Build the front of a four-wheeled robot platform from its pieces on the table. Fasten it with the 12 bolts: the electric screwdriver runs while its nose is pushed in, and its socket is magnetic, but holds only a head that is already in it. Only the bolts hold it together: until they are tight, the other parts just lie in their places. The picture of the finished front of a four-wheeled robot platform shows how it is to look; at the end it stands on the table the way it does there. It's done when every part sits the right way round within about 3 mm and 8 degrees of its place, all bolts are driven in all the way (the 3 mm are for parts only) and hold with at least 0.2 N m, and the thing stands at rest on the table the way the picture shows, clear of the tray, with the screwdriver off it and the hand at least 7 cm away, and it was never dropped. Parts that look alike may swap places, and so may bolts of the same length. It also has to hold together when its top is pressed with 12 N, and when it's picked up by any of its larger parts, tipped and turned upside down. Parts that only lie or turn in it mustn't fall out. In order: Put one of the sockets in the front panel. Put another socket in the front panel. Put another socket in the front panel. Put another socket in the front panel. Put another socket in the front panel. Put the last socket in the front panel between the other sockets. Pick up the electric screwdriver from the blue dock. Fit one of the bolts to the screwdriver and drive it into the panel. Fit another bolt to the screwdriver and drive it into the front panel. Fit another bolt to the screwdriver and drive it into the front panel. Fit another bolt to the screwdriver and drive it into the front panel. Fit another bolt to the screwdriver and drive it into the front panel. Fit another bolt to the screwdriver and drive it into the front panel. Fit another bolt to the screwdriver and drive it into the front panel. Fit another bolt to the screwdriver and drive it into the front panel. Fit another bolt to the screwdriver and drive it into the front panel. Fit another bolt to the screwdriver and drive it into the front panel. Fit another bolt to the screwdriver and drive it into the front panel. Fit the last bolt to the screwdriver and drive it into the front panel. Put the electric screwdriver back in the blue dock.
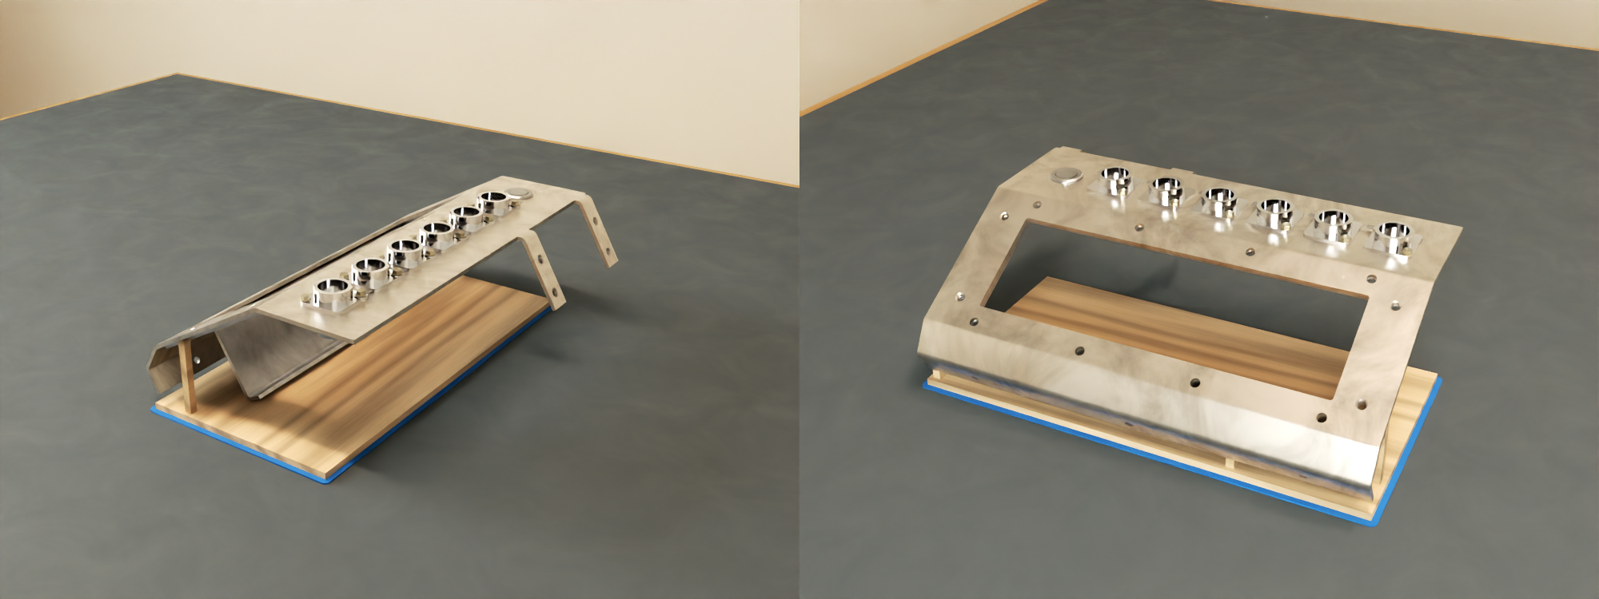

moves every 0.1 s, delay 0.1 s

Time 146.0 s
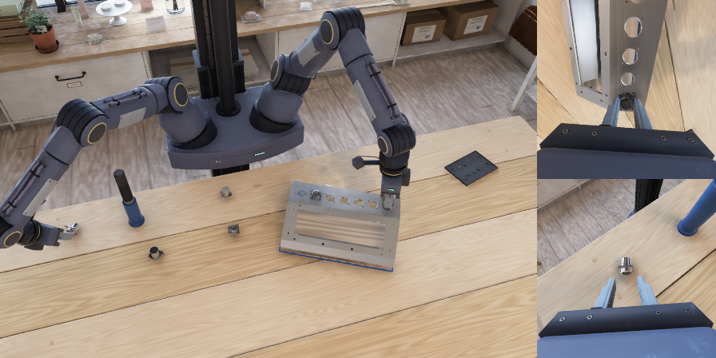C549 R356764436518583553595500469038e392677456 L585741440509600501523497597024e551646504

L501500501500500505500
L501500501500500503500
L501501501
L501502501
L501503501
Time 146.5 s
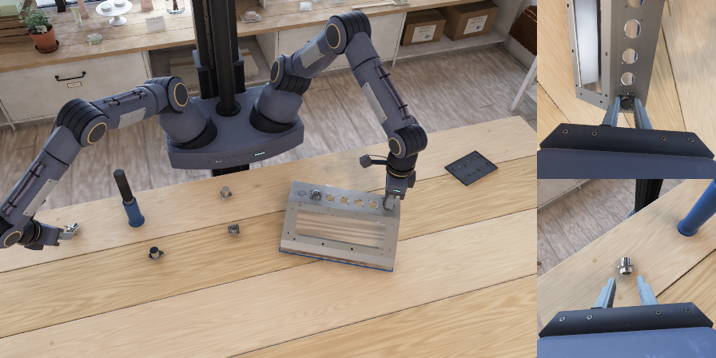C549 R356764436518583553595500469038e392677456 L585741440501600502524498597024e554649503

L500503501
L500504501
L500504501
L501504501
L501503501
